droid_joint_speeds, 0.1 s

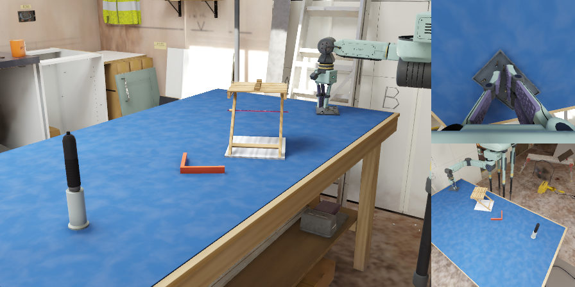R joints 83 90 -87 92 -90 93 -62, 664 -332 42, 0 0 -100, 95 -32 0, 11. Torso joints 615. Base. Camera -122 1554 529, 56 -77 -32, -81 -58 -1

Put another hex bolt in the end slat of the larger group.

[-0.01, -0.01, -0.01, -0.04, -0.01, -0.01, -0.11, 0.91, 0.000, 0.000, 0.000, 0.00]
